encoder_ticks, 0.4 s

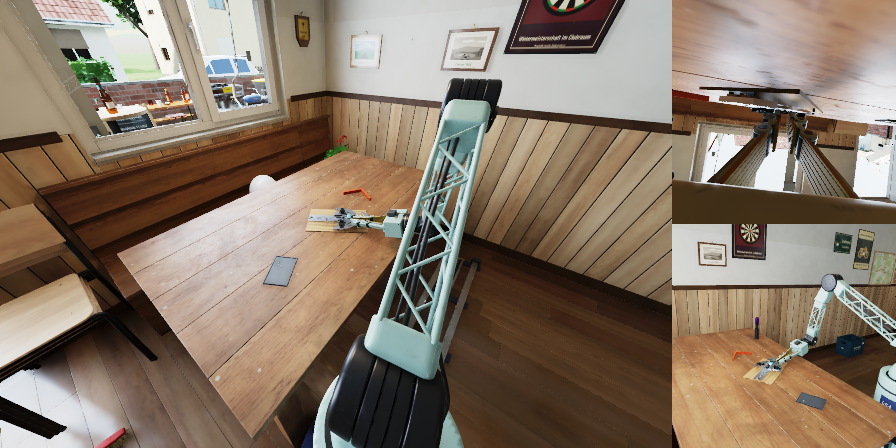R joints 83 57 113 90 73 10, 443 -665 804, 96 8 -28, -8 100 0, 13. Torso joints 12. Base. Head -56 37. Camera 29 138 1456, 45 -67 -60, -83 -56 0
2988,2697,3333,3068,2880,2167,13,12,0,0,2048,1409,2466

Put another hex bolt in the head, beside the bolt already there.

2988,2699,3333,3069,2879,2166,13,12,0,0,2048,1409,2466
